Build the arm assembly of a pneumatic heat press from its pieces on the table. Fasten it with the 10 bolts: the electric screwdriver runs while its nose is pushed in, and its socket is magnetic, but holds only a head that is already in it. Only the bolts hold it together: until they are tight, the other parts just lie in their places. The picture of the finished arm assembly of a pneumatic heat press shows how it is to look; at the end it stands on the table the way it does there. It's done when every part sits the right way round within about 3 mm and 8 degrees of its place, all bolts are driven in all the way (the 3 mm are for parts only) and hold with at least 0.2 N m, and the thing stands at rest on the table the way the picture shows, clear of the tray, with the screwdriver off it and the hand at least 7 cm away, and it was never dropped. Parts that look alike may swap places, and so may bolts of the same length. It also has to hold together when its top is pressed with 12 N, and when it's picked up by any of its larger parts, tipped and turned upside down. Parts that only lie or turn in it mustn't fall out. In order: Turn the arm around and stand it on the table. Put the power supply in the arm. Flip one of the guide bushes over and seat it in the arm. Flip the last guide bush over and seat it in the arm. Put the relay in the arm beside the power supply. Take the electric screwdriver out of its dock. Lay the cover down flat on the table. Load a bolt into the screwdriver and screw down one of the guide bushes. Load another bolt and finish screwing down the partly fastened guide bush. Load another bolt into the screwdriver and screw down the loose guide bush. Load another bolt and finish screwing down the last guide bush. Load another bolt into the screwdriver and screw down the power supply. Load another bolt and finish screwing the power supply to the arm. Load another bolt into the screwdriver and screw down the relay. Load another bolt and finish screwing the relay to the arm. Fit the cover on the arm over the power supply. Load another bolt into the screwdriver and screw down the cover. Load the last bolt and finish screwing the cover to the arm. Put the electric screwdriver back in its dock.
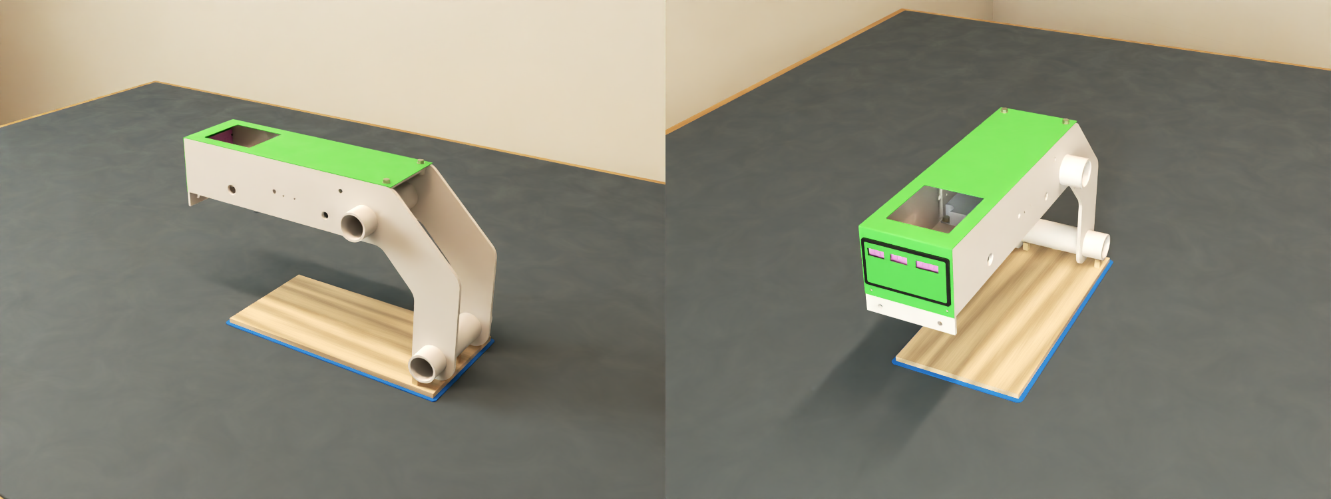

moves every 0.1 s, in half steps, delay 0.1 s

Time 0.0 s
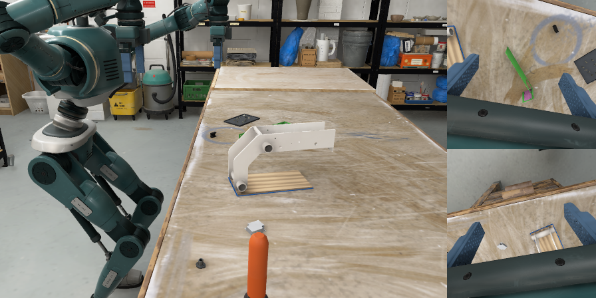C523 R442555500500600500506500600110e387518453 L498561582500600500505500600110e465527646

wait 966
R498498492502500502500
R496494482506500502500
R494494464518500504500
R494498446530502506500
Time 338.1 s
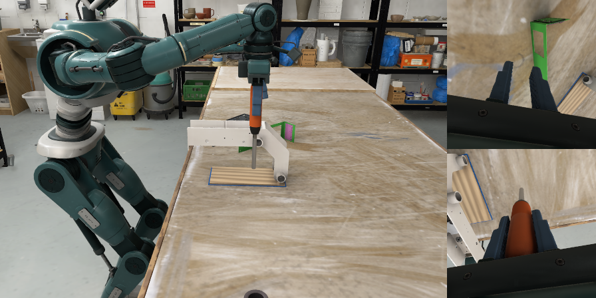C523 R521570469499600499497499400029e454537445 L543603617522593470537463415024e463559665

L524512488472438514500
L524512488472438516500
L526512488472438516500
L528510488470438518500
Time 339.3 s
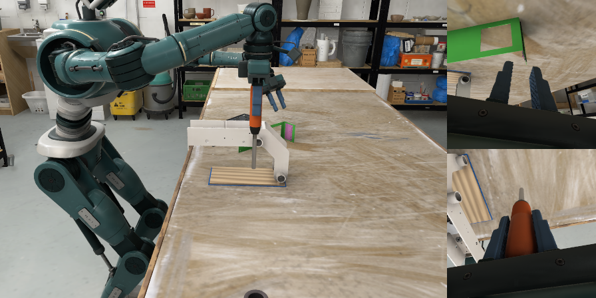C523 R521570469499600499497499400029e454536445 L560610609538578450589483542024e466567658

L514512488474462518500
L508510492480472514500
L504504494488484508500
L502502498496494504500
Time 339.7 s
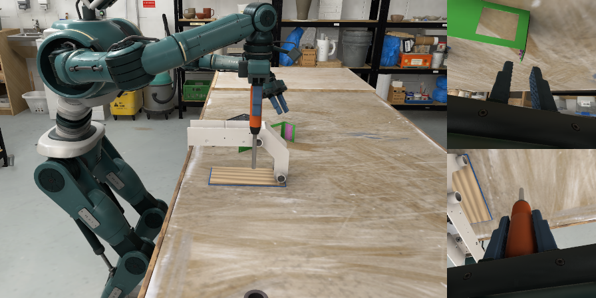C523 R521570469499600499497499400029e454536445 L562612607541574447579500561024e466569657

hold
L500500500500500500500
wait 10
L500502498
L502506496
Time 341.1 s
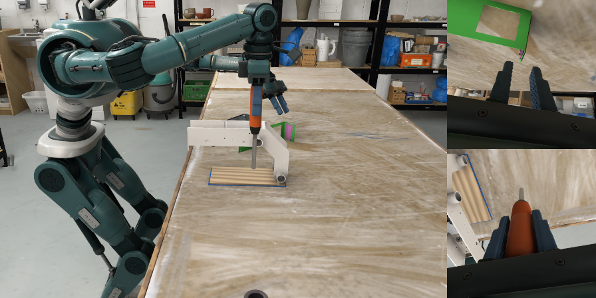C523 R521570469499600499497499400029e454536445 L562613607541574447579500562024e466569657

L506512490500500498500
L512520486498500498500
L514528480
L516534476
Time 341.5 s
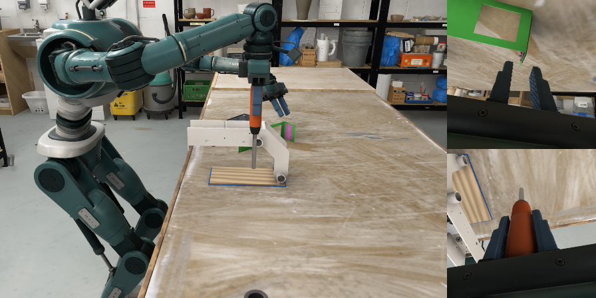C523 R521570469499600499497499400029e454536445 L564616605542573446579500562024e468571653

L518536472500500498500
L520534472
L518528476
L514524484
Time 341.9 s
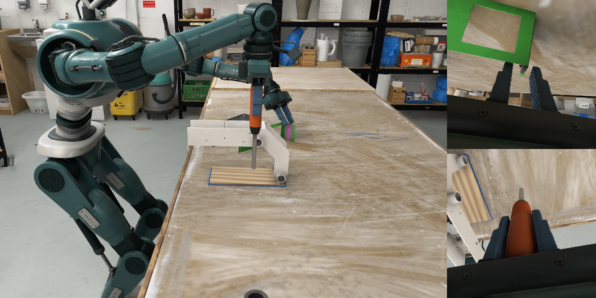C523 R521570469499600499497499400029e454536445 L568623599542573446579500561024e472574644

L508516490
L504508494
hold
hold
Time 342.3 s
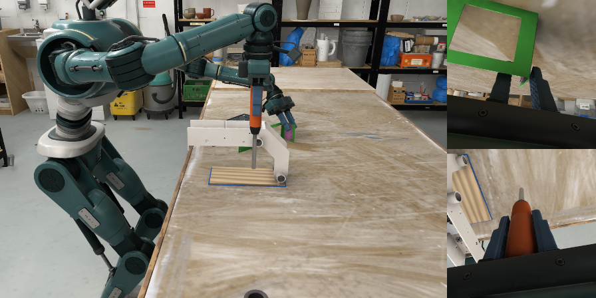C523 R521570469499600499497499400029e454536445 L570626597542573446579500562024e473574641

L500500500500500500476
hold
hold
hold
